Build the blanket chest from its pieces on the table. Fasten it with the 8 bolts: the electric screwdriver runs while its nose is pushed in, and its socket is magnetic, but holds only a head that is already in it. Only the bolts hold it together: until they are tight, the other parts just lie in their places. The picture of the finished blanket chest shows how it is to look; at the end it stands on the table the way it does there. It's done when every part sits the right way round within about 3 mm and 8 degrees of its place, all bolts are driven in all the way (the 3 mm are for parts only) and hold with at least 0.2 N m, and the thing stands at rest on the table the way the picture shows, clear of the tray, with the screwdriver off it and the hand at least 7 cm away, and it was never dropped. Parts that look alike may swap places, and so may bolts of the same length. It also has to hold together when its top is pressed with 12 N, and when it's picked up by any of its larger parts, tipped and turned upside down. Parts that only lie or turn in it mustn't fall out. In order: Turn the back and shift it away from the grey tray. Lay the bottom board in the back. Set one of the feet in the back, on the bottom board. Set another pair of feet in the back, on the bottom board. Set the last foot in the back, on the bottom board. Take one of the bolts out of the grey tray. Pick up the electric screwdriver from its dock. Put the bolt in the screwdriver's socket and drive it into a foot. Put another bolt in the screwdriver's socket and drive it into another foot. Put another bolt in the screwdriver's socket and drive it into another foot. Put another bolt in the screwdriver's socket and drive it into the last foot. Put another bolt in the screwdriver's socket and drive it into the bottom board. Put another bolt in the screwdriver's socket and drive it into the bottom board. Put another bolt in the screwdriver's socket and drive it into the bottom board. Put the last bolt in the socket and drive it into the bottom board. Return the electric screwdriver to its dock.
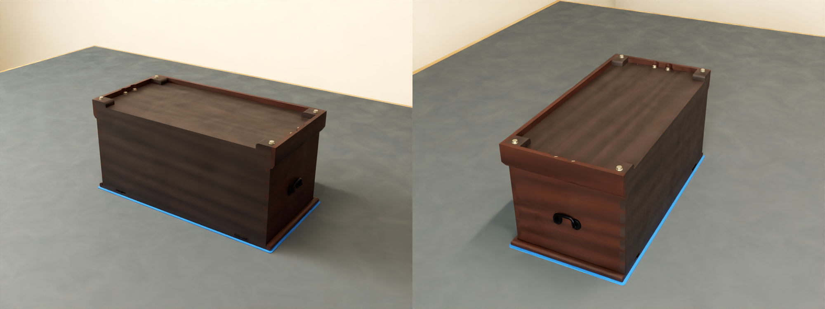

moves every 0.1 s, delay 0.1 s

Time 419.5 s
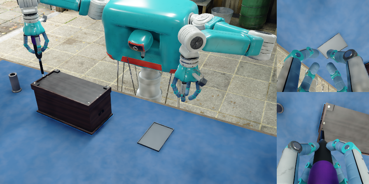C534 R396639531501600498549498413023t500482622i518500622m500518622r483500622e376598601 L541646461499600500462500408024t500519623i519500623m500481623r481500623e606611488

R500503501t499524485i469497478m495467476r535498474
R501502501t499523485i469497478m495467476r534498474
R501501501t499524485i469497478m495467476r534498474
R500501501t499524485i469497478m495467476r535498474
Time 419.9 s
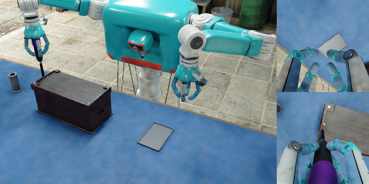C534 R396642532501600498549498413023t500482622i518500622m500518622r483500622e375599601 L541646461499600500462500408024t500519623i519500623m500481623r481500623e606611488

Rt499524485i469497478m495467476r535498474
Rt499523485i469497478m495467476r535498474
R501497501t499523485i469497478m495467476r534498474
Rt499524485i469497478m495467476r534498474
Rt499524485i469497478m495467476r535498474
Rt499524485i469497478m495467476r535498474
